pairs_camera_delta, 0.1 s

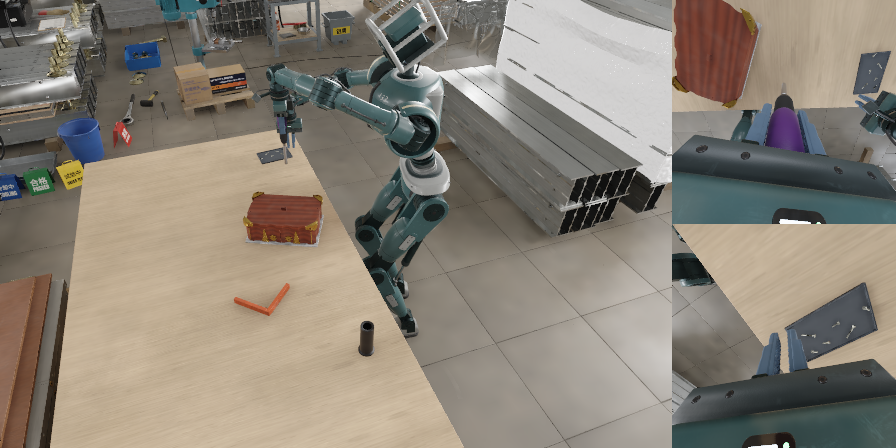R -202 -357 2142, 2 77 64, -100 5 -3, 12. L -199 -359 1775, 2 76 65, -7 -65 76, 35. Base. Camera 1185, -2 -76 -65

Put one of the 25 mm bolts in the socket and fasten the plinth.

R: position x=-5 y=-5 z=+3 rotation rx=+0.3 ry=+13.0 rz=+11.0 | L: position x=+0 y=-1 z=-1 rotation rx=+0.0 ry=-0.1 rz=+0.0 grip=-35 | base forward=+0 left=+0 turn_left=+0.0
